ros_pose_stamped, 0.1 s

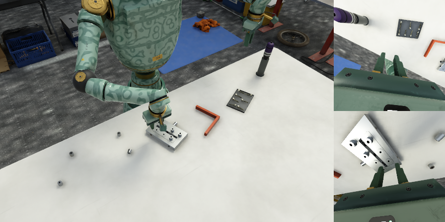R 456 -200 77, -22 7 -97, -8 -100 -5, 32. L 400 361 267, 0 0 -100, 30 -95 0, 24. Base. Camera 1048 -539 911, -56 37 -74, 55 83 0
right_pose: {position: {x: 0.4563, y: -0.1998, z: 0.0767}, orientation: {x: -0.993, y: 0.036, z: 0.111, w: 0.030}}
right_gripper: {position: 0.0323}
left_pose: {position: {x: 0.4000, y: 0.3606, z: 0.2669}, orientation: {x: -0.989, y: -0.150, z: 0.001, w: 0.002}}
left_gripper: {position: 0.0242}
base: {forward: 0.0000, left: 0.0000, turn_left: 0.000}

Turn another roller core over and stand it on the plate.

right_pose: {position: {x: 0.4353, y: -0.2387, z: 0.0767}, orientation: {x: -0.980, y: 0.058, z: 0.187, w: 0.038}}
left_pose: {position: {x: 0.4000, y: 0.3605, z: 0.2669}, orientation: {x: -0.989, y: -0.150, z: 0.001, w: 0.002}}
